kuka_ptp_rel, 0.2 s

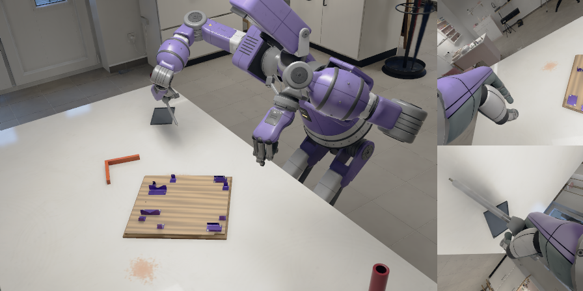R joints -16 113 34 112 73 -110 42, 344 -472 155, -80 -45 -40, 60 -56 -56, 0, tips 35 64 102, 21 41 64, 5 40 64, -10 38 59. L joints 160 76 -95 118 82 -92 54, 471 330 319, 0 0 -100, -97 -25 0, 5, tips 15 -32 124, 15 -62 125, 7 -44 74, -10 -41 66. Torso joints 331. Base. Camera 1052 1083 983, -43 -72 -55, -84 54 -6

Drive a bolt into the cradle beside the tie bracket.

R: PTP_REL {A1 0.94, A2 11.95, A3 -3.81, A4 3.93, A5 0.81, A6 5.54, A7 2.84}
L: PTP_REL {A1 -0.12, A2 0.01, A3 -0.09, A4 0.08, A5 -0.09, A6 0.11, A7 0.08}
SET_torso({t1 1.0})
